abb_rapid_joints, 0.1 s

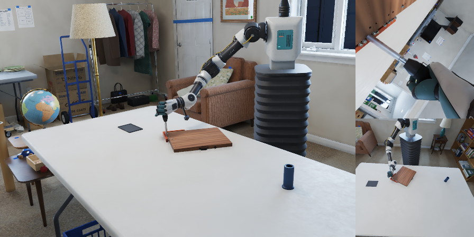R joints -14 49 59 -75 -35 54, 342 -733 155, 3 -100 -9, 100 3 -5, 0, tips 35 64 102, 20 38 68, 6 37 67, -9 34 63, -22 34 58. Torso joints 420. Base. Camera 2206 -254 692, -94 -17 -29, -17 98 -4
MoveAbsJ [-14.3,49.1,59.2,-75.0,-35.1,54.3], vmax, fine, tool0;
g_MoveTo 0.0;
Set_thumb [34.9,63.8,102.3];
Set_index [20.3,37.7,67.8];
Set_middle [5.9,37.2,67.4];
Set_ring [-9.2,34.2,62.6];
Set_little [-22.3,33.5,57.8];
Set_torso [420.3];
Set_base [0.0,0.0,0.0];

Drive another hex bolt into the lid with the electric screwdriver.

MoveAbsJ [-15.2,49.9,60.8,-72.9,-35.6,52.7], vmax, fine, tool0;
Set_thumb [34.5,64.8,102.3];
Set_index [21.3,46.8,58.0];
Set_middle [5.4,45.6,57.4];
Set_ring [-10.4,42.1,50.6];
Set_little [-22.4,42.3,51.4];
Set_base [0.0,0.1,0.0];
